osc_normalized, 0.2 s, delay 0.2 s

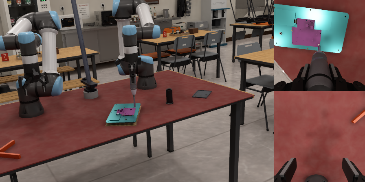R 378 -437 986, 0 -1 -100, 0 -100 1, 81. L 455 91 966, 1 0 -100, -87 50 -1, 36. Camera 1956 -728 1427, -83 47 -30, 50 86 -6

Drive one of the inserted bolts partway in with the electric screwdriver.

[0.000, 0.000, 0.000, 0.000, 0.000, 0.000, -0.89, 0.001, -0.009, -0.007, 0.000, 0.000, 0.000, 0.38]
